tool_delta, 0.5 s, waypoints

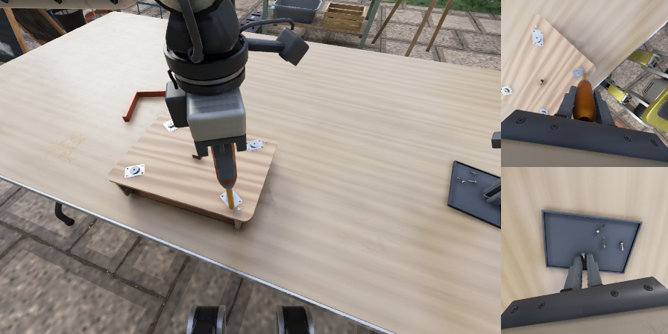R 525 420 250, 0 100 1, 24 -1 97, 10. L -35 235 196, 1 100 0, 18 0 -98, 30. Base. Head 0 52. Camera 435, 0 79 62, 100 0 0

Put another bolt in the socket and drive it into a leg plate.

R501501502500500500490 L500500507500500500470 B500500500 E499500
